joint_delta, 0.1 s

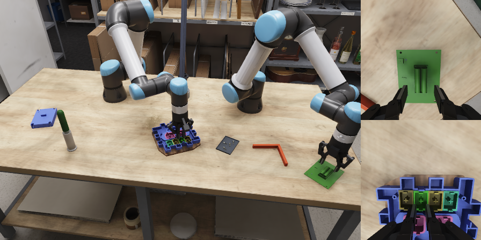R joints 38 26 102 128 89 11, 443 56 62, -1 3 -100, 46 -89 -3, 17. L joints -44 22 106 129 90 94, 563 716 71, -1 -1 -100, 67 74 -1, 52. Camera 1449 198 917, -79 -11 -60, -14 99 0

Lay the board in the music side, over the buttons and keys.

R500486488473500500500
